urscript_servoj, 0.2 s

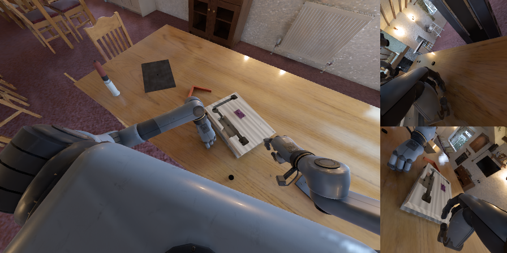R joints 84 103 -142 144 -22 -34 87, 378 -234 126, 16 -15 -98, 85 52 6, 1, tips 17 34 107, 25 59 109, 6 44 75, -13 40 67. L joints 11 30 -39 111 70 -84 -87, 375 31 9, 12 -19 -98, 67 74 -6, 3, tips 17 -33 108, 25 -61 110, 6 -44 75, -13 -40 67. Torso joints 673. Base. Head 21 62. Camera 110 23 648, 44 17 -88, 36 -93 0
servoj([1.4653, 1.8032, -2.4700, 2.5114, -0.3800, -0.6021, 1.5197]) # right
rq_move(252) # right
set_thumb([0.017, 0.034, 0.107]) # right
set_index([0.025, 0.059, 0.109]) # right
set_middle([0.006, 0.044, 0.075]) # right
set_ring([-0.013, 0.040, 0.067]) # right
servoj([0.2007, 0.5184, -0.6776, 1.9411, 1.2190, -1.4624, -1.5264]) # left
rq_move(246) # left
set_thumb([0.017, -0.033, 0.108]) # left
set_index([0.025, -0.061, 0.110]) # left
set_middle([0.006, -0.044, 0.075]) # left
set_ring([-0.013, -0.040, 0.067]) # left
set_torso([0.673])
set_base([0.000, 0.000, 0.0000])
set_head([0.3657, 1.0858])

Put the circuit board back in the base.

servoj([1.4660, 1.8038, -2.4701, 2.5110, -0.3786, -0.5994, 1.5180]) # right
rq_move(253) # right
set_index([0.025, 0.058, 0.109]) # right
set_middle([0.006, 0.044, 0.074]) # right
set_ring([-0.013, 0.041, 0.066]) # right
servoj([0.2089, 0.5347, -0.6542, 2.0010, 1.2411, -1.4968, -1.4793]) # left
rq_move(252) # left
set_thumb([0.017, -0.034, 0.108]) # left
set_index([0.025, -0.060, 0.110]) # left
set_base([0.000, 0.000, -0.0003])
